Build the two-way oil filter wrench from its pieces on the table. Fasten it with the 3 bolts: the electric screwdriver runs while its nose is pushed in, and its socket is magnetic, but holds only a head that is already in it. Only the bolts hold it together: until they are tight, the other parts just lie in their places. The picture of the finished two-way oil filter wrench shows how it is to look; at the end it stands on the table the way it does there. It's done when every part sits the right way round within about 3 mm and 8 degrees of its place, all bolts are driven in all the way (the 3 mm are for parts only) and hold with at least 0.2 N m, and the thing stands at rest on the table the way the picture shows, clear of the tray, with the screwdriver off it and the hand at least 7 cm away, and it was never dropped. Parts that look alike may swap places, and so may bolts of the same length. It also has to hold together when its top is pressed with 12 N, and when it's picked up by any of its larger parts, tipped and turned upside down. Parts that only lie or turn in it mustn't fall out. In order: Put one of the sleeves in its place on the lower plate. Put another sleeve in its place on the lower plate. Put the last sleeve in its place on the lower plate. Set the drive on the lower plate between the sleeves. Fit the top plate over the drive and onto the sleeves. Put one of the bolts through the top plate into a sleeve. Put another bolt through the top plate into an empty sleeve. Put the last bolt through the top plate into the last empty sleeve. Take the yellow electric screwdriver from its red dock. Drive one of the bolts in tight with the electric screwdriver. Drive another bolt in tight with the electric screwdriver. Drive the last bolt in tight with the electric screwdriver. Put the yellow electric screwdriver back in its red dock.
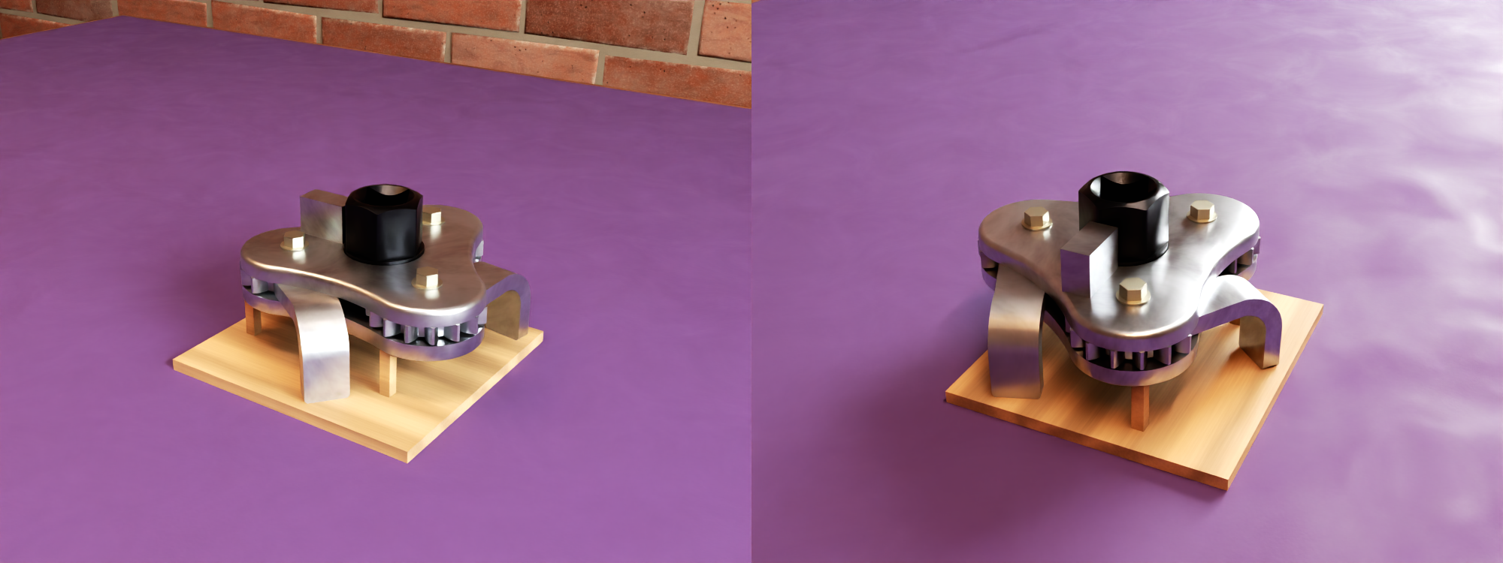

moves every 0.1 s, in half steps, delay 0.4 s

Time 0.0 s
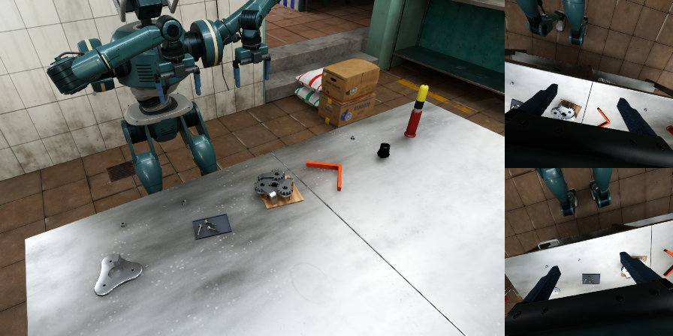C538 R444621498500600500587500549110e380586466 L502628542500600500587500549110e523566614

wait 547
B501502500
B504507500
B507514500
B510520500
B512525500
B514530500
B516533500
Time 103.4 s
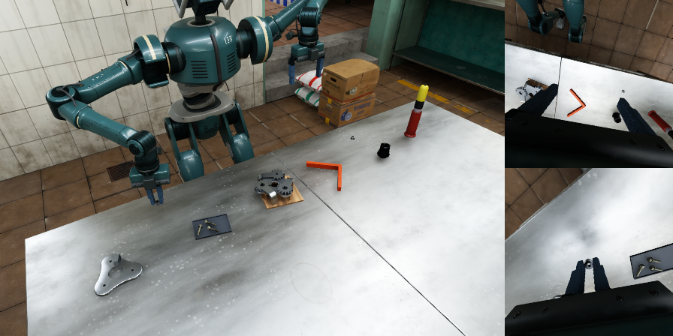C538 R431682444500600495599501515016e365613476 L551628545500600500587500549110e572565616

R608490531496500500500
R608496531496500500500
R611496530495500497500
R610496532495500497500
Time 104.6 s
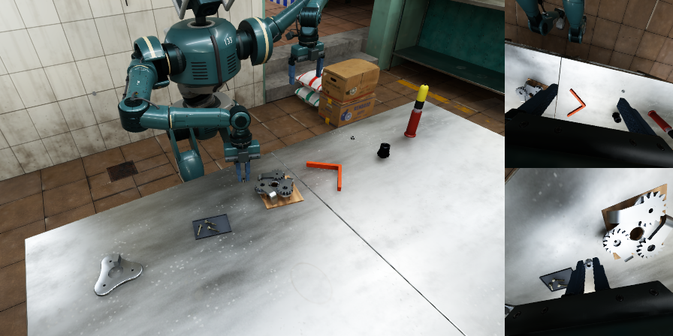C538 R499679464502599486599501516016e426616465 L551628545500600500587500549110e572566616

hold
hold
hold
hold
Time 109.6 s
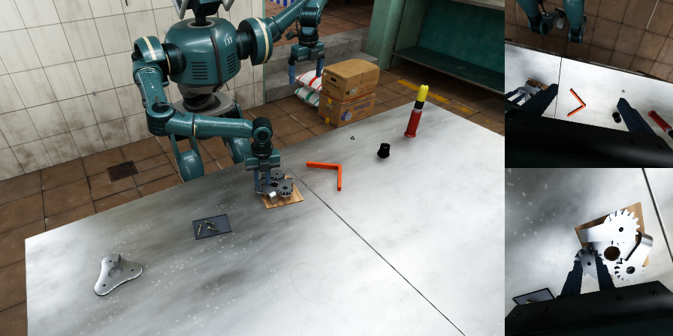C538 R509688467499600501599501516026e435622468 L551628545500600500587500549110e572566616

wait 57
L502500501
L506500502500498500500
L512500503498496499500e498502511
L517498504497492501500
L521498504496492500500e495504518
L527500505496490500500e494504520
L531502508496488500500e495506523
L532502509494488501500e496510526
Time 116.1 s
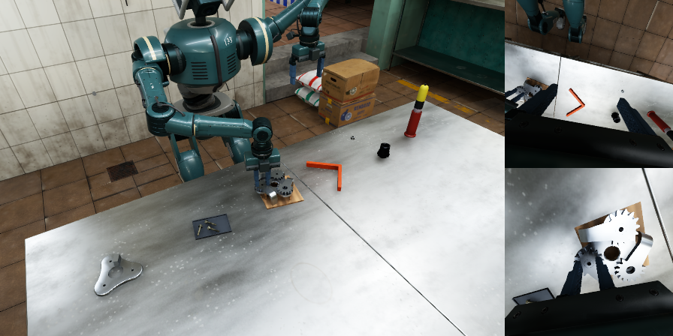C538 R509688467499600501599501516026e435622468 L553628545500600499586500550110e572567618

L536502511494486501500e496512528
L539502513494486501500e495516530
L541506517494484501500e494518532
L543508518493484503500e496522533
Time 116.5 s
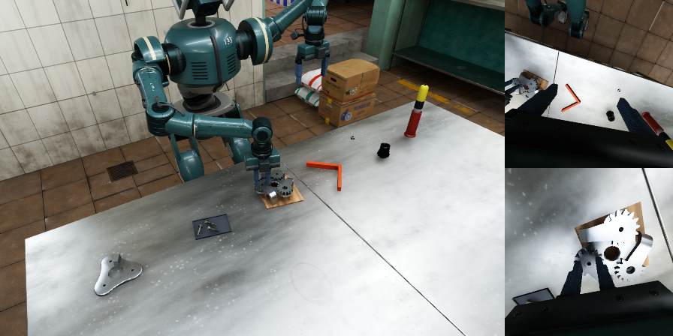C538 R509688467499600501599501516026e435622468 L558628546500600496582503557110e571569623

L543510518493484503500e496524533
L543514518492484505500e497528531
L542520520492484505500
L542522520494484506500
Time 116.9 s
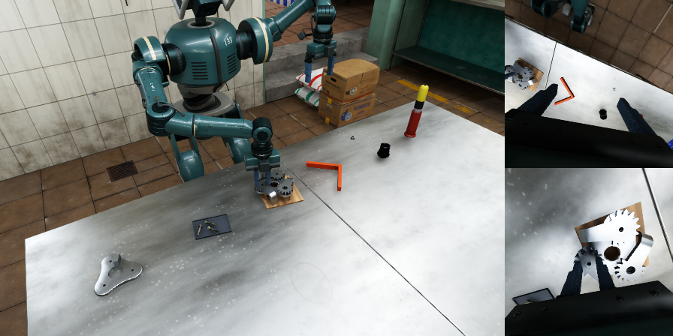C538 R509688467499600501599501516026e435622468 L567629549499600492575507565110e570573630

L538528519494484506500e498536525
R500500500 L537532516493486507500e502542523
L534536514493488507500e504546519
L530540512495490508500e505544515
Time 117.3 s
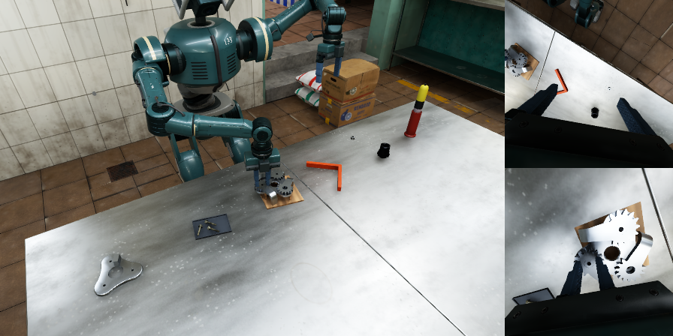C538 R509688467499600501599501516026e435622468 L576633553496599485567513573110e569579636

L525544509496492507500e506546509
L521546504497494508500e508546505
L517548499497496508500e510544499
L515550495497496508500e510542495
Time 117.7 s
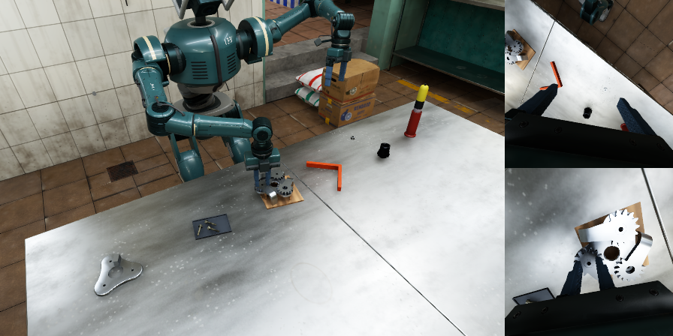C538 R509688467499600501599501516026e435622468 L583639557492598480559521578110e570588641

L513550494498498506500e513540491
L511548490501500506500e513536487
L509548486502502504500e515532484
L506550487503504502500
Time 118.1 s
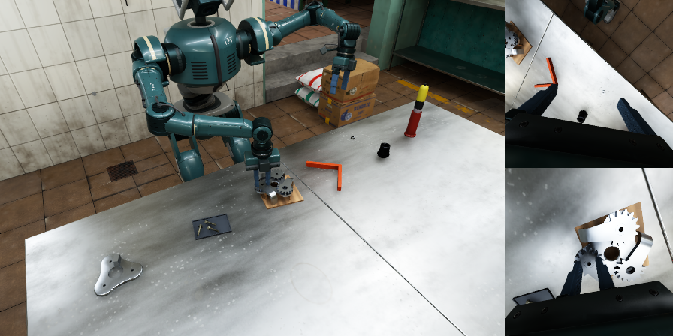C538 R509688467499600501599501516026e435623468 L587649557487597477554526580110e572598641

L505542484503506499500
L506542487506506499500
L507538485506506499500
L507536488505506496500
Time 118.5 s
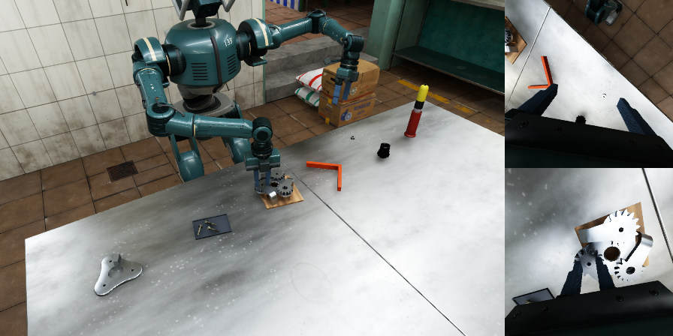C538 R509688467499600501599501516026e434623468 L589660555483596478553528580110e575604637

L509532489505506496500
L513528491506508494500e512506477
L514524492509508494500
L515520495509506494500e509494478
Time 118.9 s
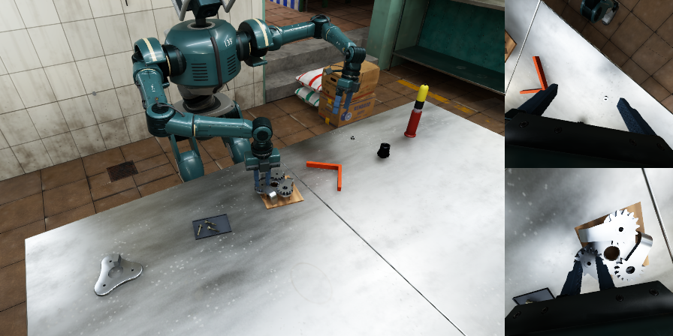C538 R509688467499600501599501516026e435623468 L591668552483597482557525578110e578607632

Re500502500 L515518498507506493500
L519514500506506490500e508486484
Re498508499 L519514503508504491500
L525510502506504490500e507474481
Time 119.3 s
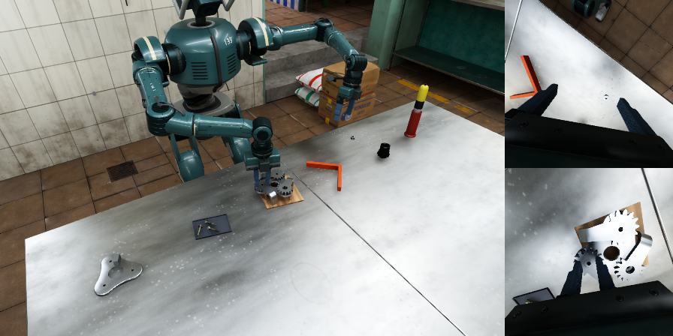C538 R509688467499600501599501516026e435622469 L593674550486598488562518576110e580609627

Re498508499 L520516506508504491500
L518502505505504492500e505476489
Re498508499 L515508510509502494500
L517498504504502493500e504478490
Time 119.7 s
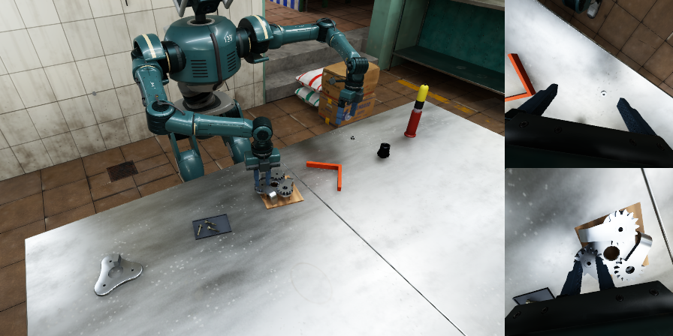C538 R509688467499600501599501516026e435622469 L597677550492599493566511575110e581608624

Re498508499 L512506508505502496500
L511498502502502497500e502480494
Re499508497 L507504504504500498500
L506496499e500484496
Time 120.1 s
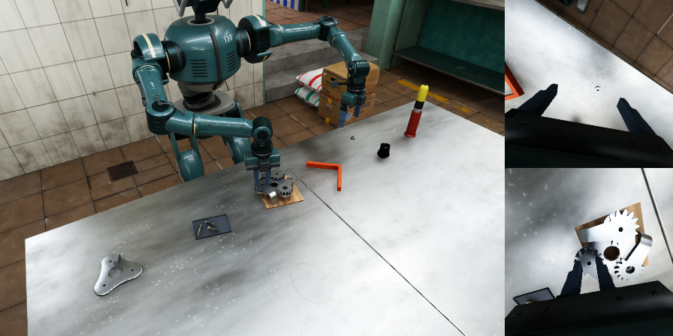C538 R509688467499600501599501516025e435622469 L601678551497600498568503573110e582606622

Re499508497
Le499488497
Re499508497
Le499488497
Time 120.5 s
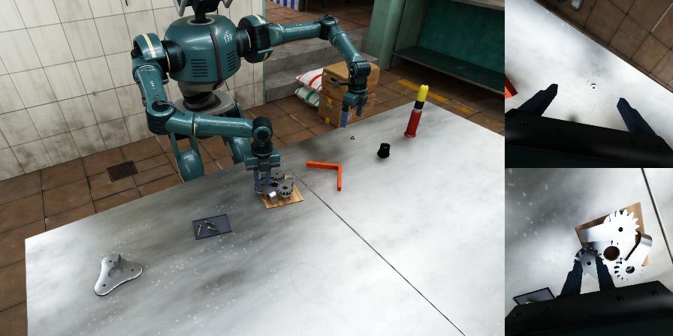C538 R509688467499600501599501516025e435622469 L603678552499600500568500573110e582605622

Re498508499
Le499488497
hold
R498492499500502500500 L503498499500500500495
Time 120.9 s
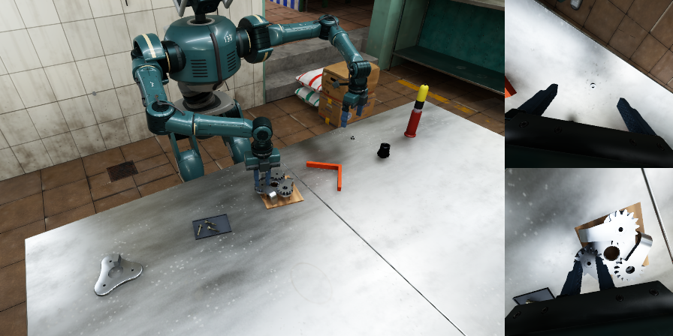C538 R509688467499600501599501516025e435622469 L603678552500600500568500573110e582605622

R490484496500508500500 L505506503
R477468483500520500500 L506506502500500500487
R449466465500538500500 L509508501
R427472451500552500500 L509510501500498500486
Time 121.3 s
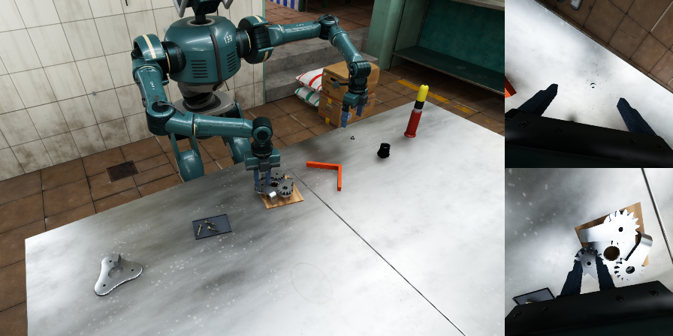C538 R509688467499600501599501516026e435622469 L603678552500600500568500573110e582603621

R417482445500562500500 L506512502
R418488446500566500505 L506514502500498500484e500510500
R420492447502566501500 L506516502
R423494449502566501500 L506514502498500499484
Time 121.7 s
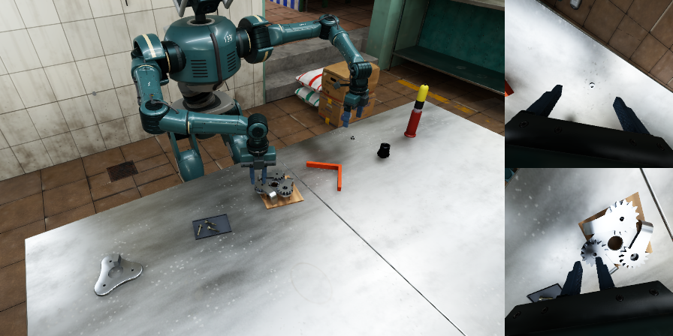C538 R501682462499600501600501496026e425619465 L605679552499600500568500573091e583603621

R427496451499566502500 L504512500
R427500454499566502500 L503514502500498500484
R430500453500566500500 L504514500
R434500455500566500500 L504514500501498498485
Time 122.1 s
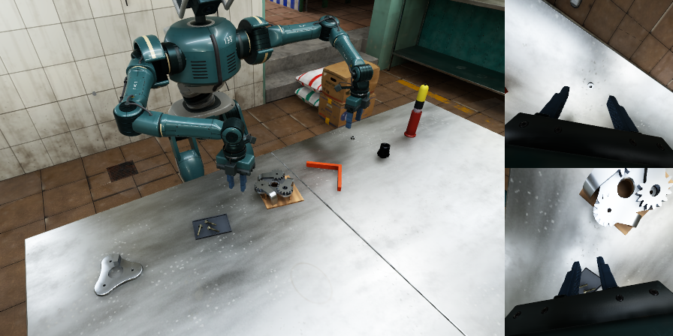C538 R484679451500600501588501452031e409618463 L606682553499600500567500574066e583605620

R435500457500564500500e455492507 L504512500
R434502455500564500504 L503516502500498500500e502502494
R434502455500566500500e461494509 L504524500
R435504457501566503500 L503528502e500514496
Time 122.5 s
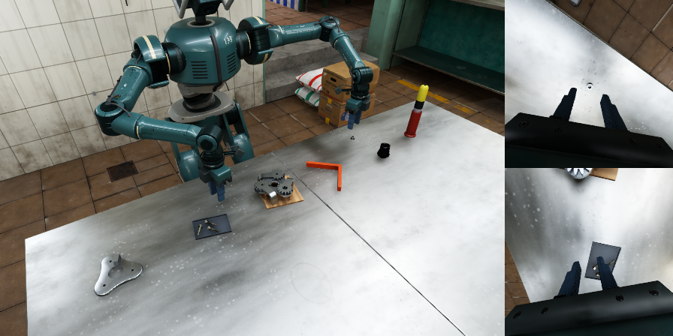C538 R470679441500600501555501416031e397618464 L607685553499600500567500574041e583605619

R436500455499566502500e469492508 L503514499
R432506457500566500500 Le500514504
R433500453498566499500e470490510
R429508455500566500500 Le500510504
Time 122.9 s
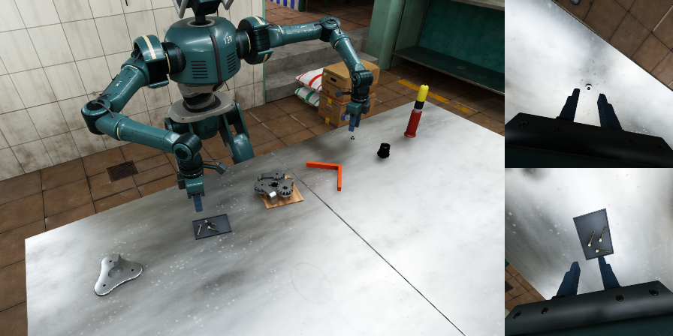C538 R456679432500600501511501401035e389617466 L607689553500600500566500575034e584604617

R432502454500564500500e479492508
R429508455502566501500 Le500508504
R430504451499566502500
R425510450499566502500
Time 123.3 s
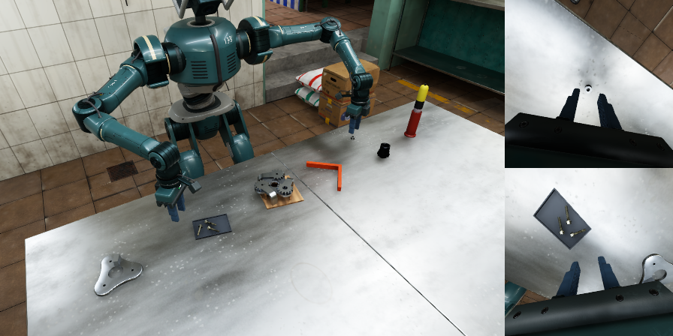C538 R442680422500600501463501407035e382617468 L608690553500600500566500575034e584605617

R420506447497564501500e493494503
R416512446500564500500 Le500500500
R417514445500560500500e509500496
R425514450500552500500
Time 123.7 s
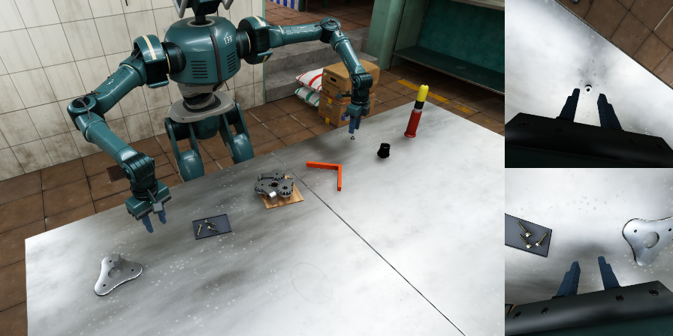C538 R427681413500600501425501434035e379617469 L608690553500600500566500575034e583606618

R444504462497538501500
R465508478499522502500
R486504489499508502500
hold
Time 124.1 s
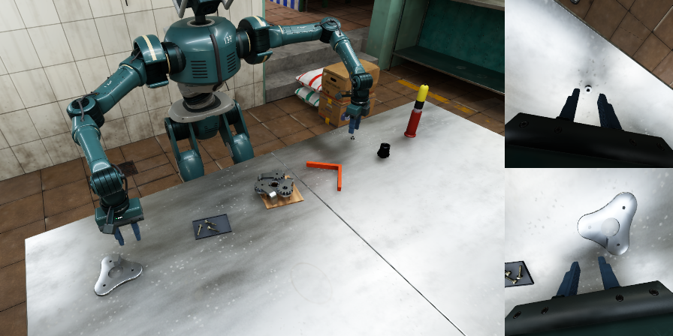C538 R410684401501600501403501474035e380617469 L608690553500600500566500575034e584605618

R500500500
hold
hold
hold
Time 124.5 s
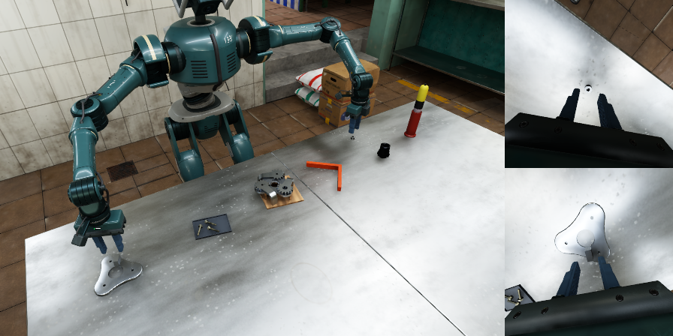C538 R404685397501600501401501488035e382618468 L608690553500600500566500575034e584605618

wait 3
L503508499
L504524498500498500500
L502534497500498500491
L501534498
L500526500
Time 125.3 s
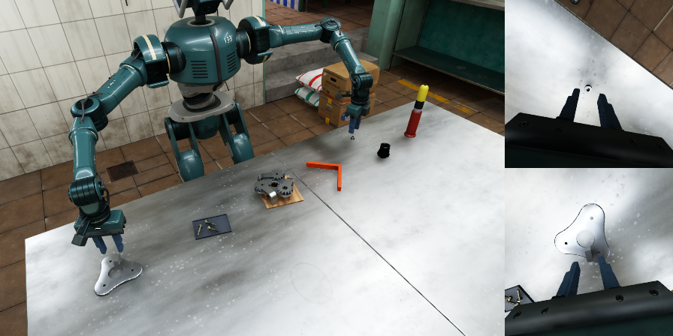C538 R404685397501600500401501488035e382618468 L608690553500600500566500575034e584605617

L500518500
L500510500
L500506500
L500504500
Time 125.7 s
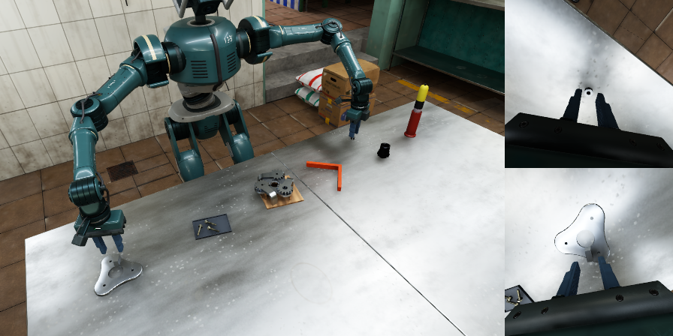C538 R404685397501600500401501488035e382618468 L608697553500600500565500576025e584606614

hold
hold
L500500500500500500475
hold
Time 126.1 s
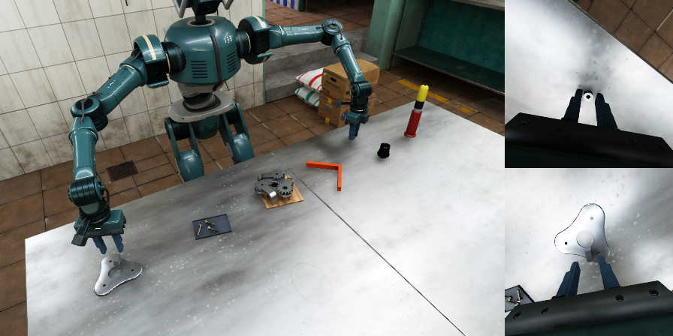C538 R404685397501600500401501488035e382618468 L608699553500600500565500576025e585607614

hold
hold
hold
hold
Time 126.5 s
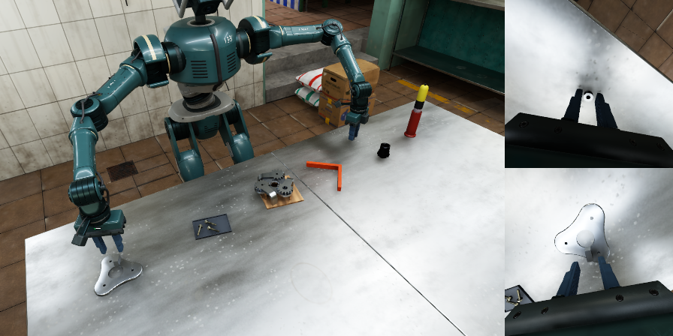C538 R404685397501600500401501488035e382618468 L608699553500600500565500576017e585607613

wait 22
L498490499
L496474495
L482458479
L465450459499500497500
L449452439
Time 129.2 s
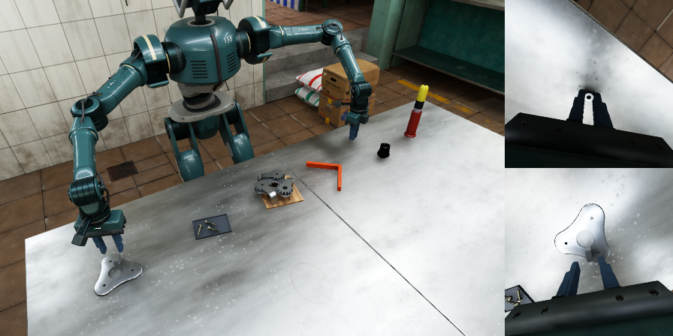C538 R404685397501600500401501488035e382618468 L608698553500600500565500576016e585607614

L439458428498500499500
L432468424497500498500
L432474424
L431478423497500498500
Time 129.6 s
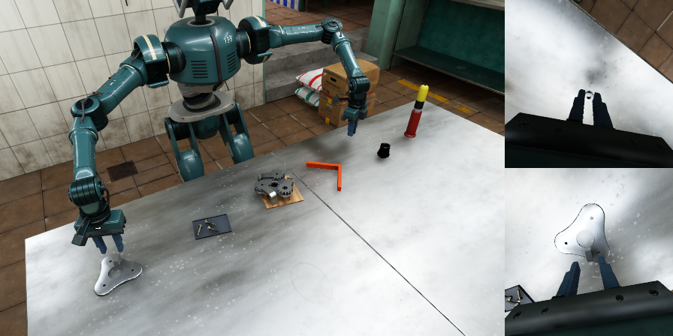C538 R404685397501600500401501488035e382618468 L601689545501600499565500576016e585605613

L432482421497500498500
L430486420496500495500
L430488420
L428488419497500498500
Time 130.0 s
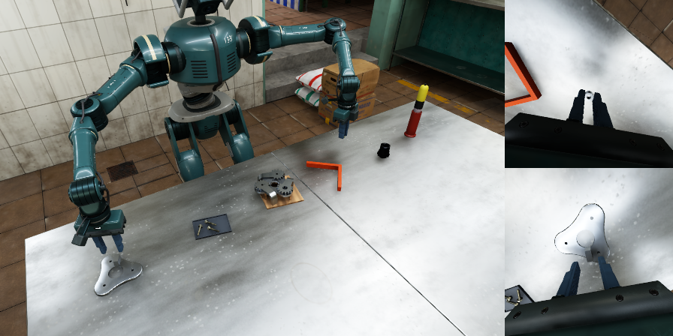C538 R404685397500600500401501488035e382618468 L587683529503600498565500576016e586602601

L428490419495500497500
L427492421
L430492420495500497500e473490412
L430492420495500497500
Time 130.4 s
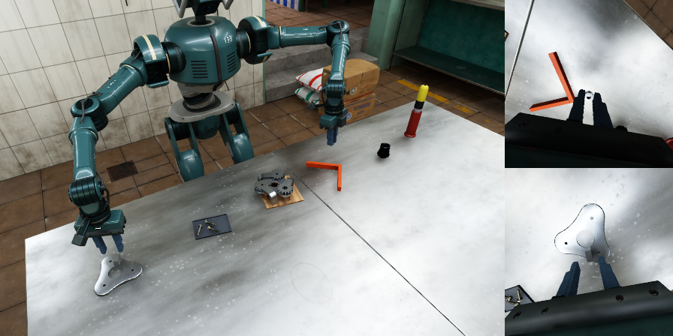C538 R404685397500600500401500488035e382618468 L573680512506600496565500576016e585601584

L430494420496502495500
L430498420498502496500
L428502419497500498500
L428504419497500498500
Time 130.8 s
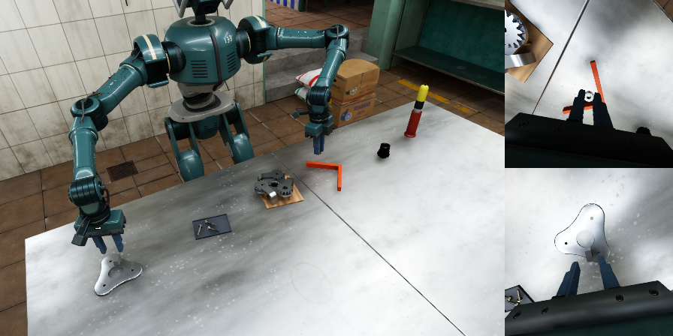C538 R404685397501600500401501488035e382617468 L558679496508599493565500576016e580599565

L430506420497500498500
L432510421495500497500
L436514426
L450520445
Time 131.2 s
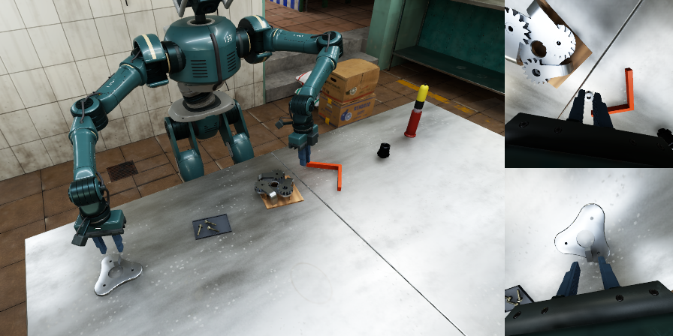C538 R404685397500600500401501488035e382618468 L543679479511599491565500576016e569601547

L471524467498500499500
L490520486
L499510494
hold
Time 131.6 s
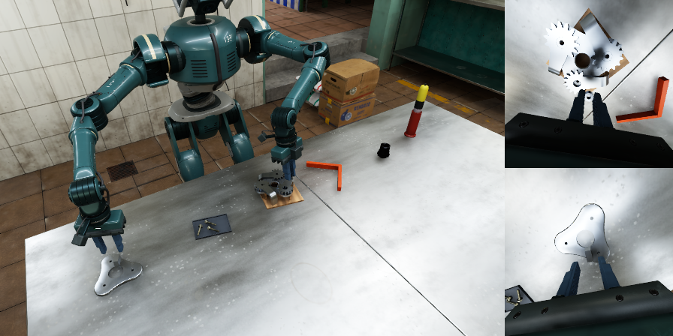C538 R404685397501600500401501488035e382618468 L530682464512599490565500576016e556605534

hold
hold
hold
hold
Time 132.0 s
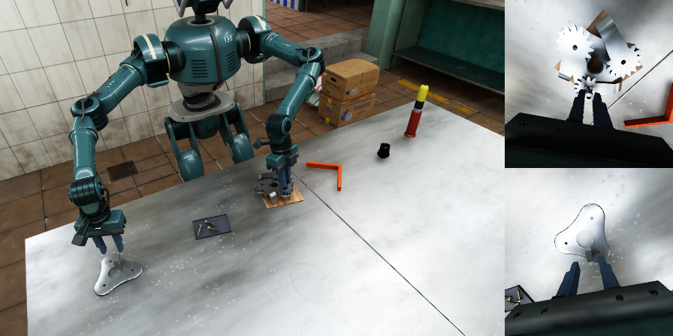C538 R404685397501600500401501488035e382618468 L529684462512599489565500576016e553607532

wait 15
L498504499
L498508499
L498510499
L498512499498500499500
L498510499
L499508502
L499504502
